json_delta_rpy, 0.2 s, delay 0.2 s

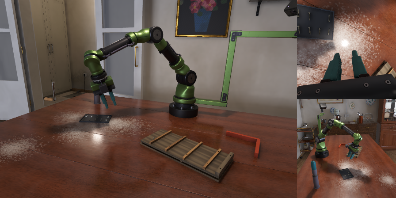R 326 -298 114, -32 18 -93, -53 78 33, 28. Camera 1030 119 371, -91 -30 -27, -32 95 3

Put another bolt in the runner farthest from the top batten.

{"arm": {"position": {"x": -15.7, "y": -37.4, "z": -15.6}, "rotation": {"roll": -7.9, "pitch": 5.3, "yaw": -3.9}}}
